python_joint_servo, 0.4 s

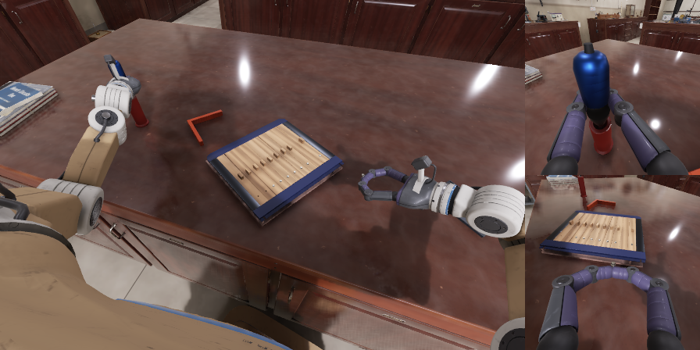R joints 45 -4 10 55 -83 -34 96, 520 -5 100, 24 88 -41, 96 -27 0, 0, tips 0 -6 130, 0 4 130. L joints 20 35 18 75 8 -34 116, 524 748 163, 68 69 -23, 72 -70 5, 10, tips 0 -11 149, 0 -37 157. Torso joints 434. Base. Head 28 50. Camera 96 39 538, 56 30 -77, 47 -88 0
right.servo_j([0.777, -0.068, 0.176, 0.965, -1.442, -0.600, 1.672])
right.gripper.move(0.000)
right.move_thumb(0.000, -0.006, 0.130)
right.move_index(0.000, 0.004, 0.130)
left.servo_j([0.356, 0.618, 0.315, 1.307, 0.143, -0.587, 2.029])
left.gripper.move(0.010)
left.move_thumb(0.000, -0.011, 0.149)
left.move_index(0.000, -0.037, 0.157)
torso.move(0.434)
base.move(0.000, 0.000, 0.000)
head.move(0.490, 0.874)

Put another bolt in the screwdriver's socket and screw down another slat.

right.move_thumb(0.000, -0.004, 0.129)
right.move_index(0.000, 0.001, 0.128)
left.servo_j([0.353, 0.615, 0.315, 1.303, 0.144, -0.583, 2.027])
left.gripper.move(0.000)
left.move_thumb(0.005, -0.059, 0.108)
left.move_index(-0.006, 0.025, 0.141)
